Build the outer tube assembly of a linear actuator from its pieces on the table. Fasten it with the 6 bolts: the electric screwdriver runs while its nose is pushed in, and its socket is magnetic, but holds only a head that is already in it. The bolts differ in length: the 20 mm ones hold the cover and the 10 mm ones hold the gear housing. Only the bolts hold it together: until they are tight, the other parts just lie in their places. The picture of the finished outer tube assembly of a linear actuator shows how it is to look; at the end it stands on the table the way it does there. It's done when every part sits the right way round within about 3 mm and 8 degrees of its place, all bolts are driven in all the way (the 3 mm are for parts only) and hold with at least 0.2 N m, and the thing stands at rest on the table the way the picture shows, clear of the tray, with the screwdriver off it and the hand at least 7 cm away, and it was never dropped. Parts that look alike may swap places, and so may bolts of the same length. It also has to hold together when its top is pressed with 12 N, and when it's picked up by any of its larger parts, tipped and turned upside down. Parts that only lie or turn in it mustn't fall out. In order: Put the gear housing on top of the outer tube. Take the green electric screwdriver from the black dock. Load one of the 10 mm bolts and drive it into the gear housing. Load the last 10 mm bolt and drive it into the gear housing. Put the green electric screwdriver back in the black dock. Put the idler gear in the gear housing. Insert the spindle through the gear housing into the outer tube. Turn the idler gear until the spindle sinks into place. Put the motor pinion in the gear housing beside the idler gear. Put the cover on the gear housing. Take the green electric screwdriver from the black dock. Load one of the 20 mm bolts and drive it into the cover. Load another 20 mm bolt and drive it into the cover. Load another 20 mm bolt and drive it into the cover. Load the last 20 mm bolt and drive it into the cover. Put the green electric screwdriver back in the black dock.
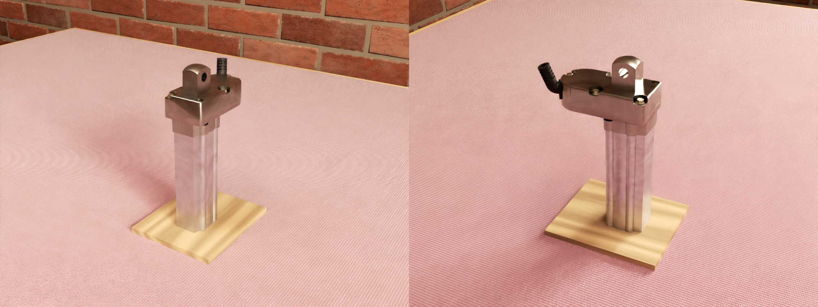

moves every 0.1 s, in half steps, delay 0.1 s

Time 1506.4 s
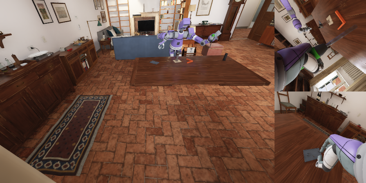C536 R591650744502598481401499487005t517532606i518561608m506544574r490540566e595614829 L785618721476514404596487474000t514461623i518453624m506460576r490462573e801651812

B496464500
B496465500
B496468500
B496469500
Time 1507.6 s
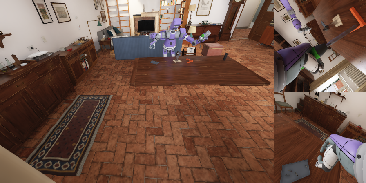C536 R555650752502598481401499487005t517532606i518561608m506544574r490540566e559614836 L749618729476514404596487474000t514461623i518453624m506460576r490462573e766651820

B499493500
B499496500
hold
hold
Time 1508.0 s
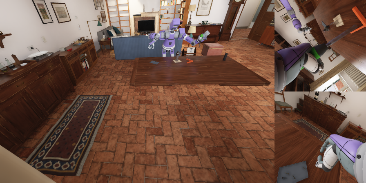C536 R552650752502598481401499487005t517532606i518561608m506544574r490540566e556614837 L746618729476515404596487474000t514461623i518453624m506460576r490462573e763651821

hold
hold
hold
hold
hold
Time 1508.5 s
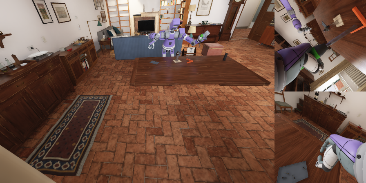C536 R552650752502598481401499487005t517532606i518561608m506544574r490540566e556614837 L746618730476514404596487474000t514461623i518453624m506460576r490462573e763651821

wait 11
R500504500
R501518502
R501536502
R501560502
R501576502
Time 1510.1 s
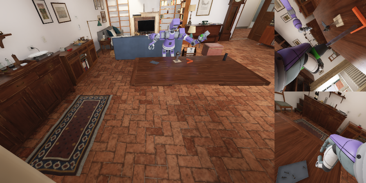C536 R552654752501598481401499487005t517532606i518561608m506544574r490540566e556616837 L746618730476514404596487474000t514461623i518453624m506460576r490462573e762651821

R500588504
R501594506e497530504
R502594504
R503596501
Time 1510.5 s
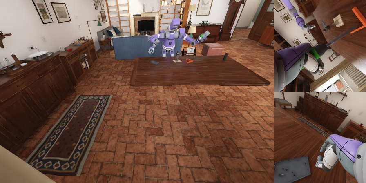C536 R552671753501598481401499487005t517532606i518561608m506544574r490540566e555623838 L746618730476515404596487474000t514461623i518453624m506460576r490462573e762650821

R502594495
R500582491
R500562491e513520485
R501542493
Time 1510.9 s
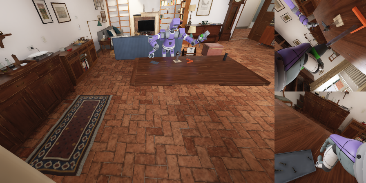C536 R553691752501598481401499487005t517532606i518561608m506544574r490540566e557630836 L746618729476515404596487474000t514461623i518453624m506460576r490462573e762650821

R502518495
hold
hold
hold
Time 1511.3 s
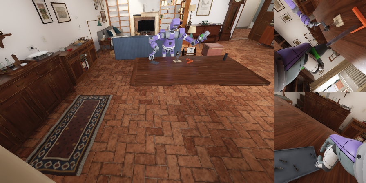C536 R553697751501598481401499487005t517532606i518561608m506544574r490540566e558632835 L746618730476514404596487474000t514461623i518453624m506460576r490462573e762650821

hold
hold
hold
hold
hold
hold
hold
hold
hold
hold
hold
hold
hold
hold
hold
hold
hold
hold
hold
Lt508475488
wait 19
Lt507475488
hold
Li504523487
hold
hold
Li504523488
hold
hold
Lt507474488i505525486
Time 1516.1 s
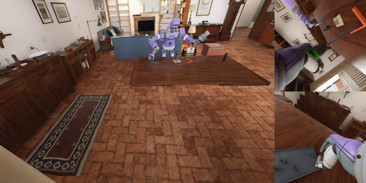C536 R553697751501598481401499487005t517532606i518561608m506544574r490540566e558632835 L746618730476514404596487474000t514461623i517453624m506460576r490462573e762651821

hold
hold
Li505524487
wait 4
R499502498
R502508490
R504516480
R505524473
R505528473
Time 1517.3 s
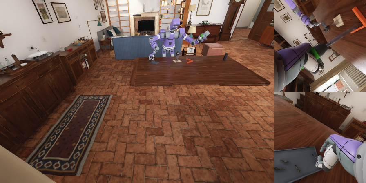C536 R553698749502598481401499487005t517532606i518561608m506544574r490540566e560633833 L746618730476514404596487474000t514461623i517453624m506460576r490462573e762651821

R505526482
R501518493
R499510498500500500500
hold
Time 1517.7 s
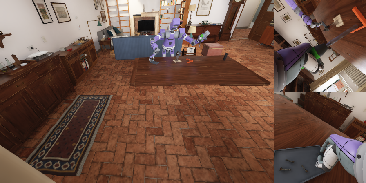C536 R554703745502598481401499487005t517532606i518561608m506544574r490540566e564636829 L746618729476515404596487474000t514461623i517453624m506460576r490462573e762651821

hold
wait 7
R499502503
R499504503
R501506502
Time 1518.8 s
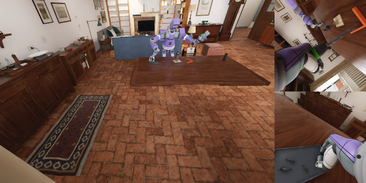C536 R554704745502598481401499487005t517532606i518561608m506544574r490540566e564636829 L746618730476514404596487474000t514461623i517453624m506460576r490462573e762651821

R503506501
R505506502
R507504501i499501501
R507504501
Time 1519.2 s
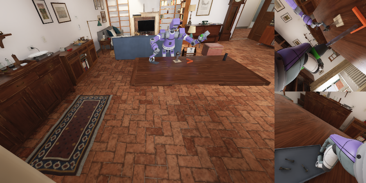C536 R554704745501598481401499487005t517532606i518561607m506544574r490540566e564636829 L746618730476514404596487474000t514461623i517453624m506460576r490462573e762651821

R510504502
R510504502i499500501
R507504501
R507504501
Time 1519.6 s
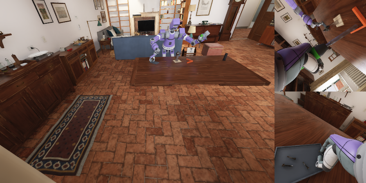C536 R556704745501598481401499487006t517532606i518562608m506544574r490540566e565637829 L746618730476514404596487474000t514461623i517453624m506460576r490462573e762651821

Li505525486
Ri500499500
R503504501
Lt508474488
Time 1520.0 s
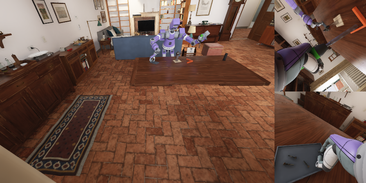C536 R557704745501598481401499487006t517532606i518563608m506544574r490540566e565637829 L746618730476514404596487474000t514461623i518453624m506460576r490462573e762651821

hold
Rt500501501i500498500
Rt500501500i500498499
Rt501503499i501496498m500500498r500500498
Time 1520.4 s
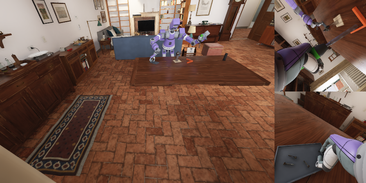C536 R557704745501598481401499487006t517532606i518562608m506544574r490540566e565637829 L746618730476514404596487474000t514461623i518453624m506460576r490462573e762651821

Rt500504498i501495497m500500497r500500497
Ri501496498m500500497r500500497
Rt500502499m500500497r500500497
Rt500501500i500499500m500500497r500500497
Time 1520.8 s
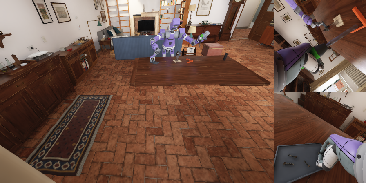C536 R557704745501598481401499487000t518536605i519558606m506544572r490540564e565637829 L746618730476514404596487474000t514461623i518453624m506460576r490462573e762651821

R500502500t500501500i500499500m500500497r500500497
Rt500501500i500499500m500500497r500500497
Rt500502500i500498501m500500497r500501497
R498502501t500501500i500499501m500500497
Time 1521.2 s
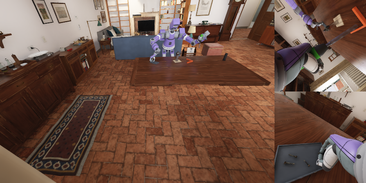C536 R557705745502598481401499487000t518537605i519557605m506544568r490540560e565637829 L746618730476514404596487474000t514461623i518453624m506460576r490462573e762651821

Rt500502500i500499501m500500497
R498502501t500502500i500498500m500501498r500501499
hold
R500502500t500502500i500498500
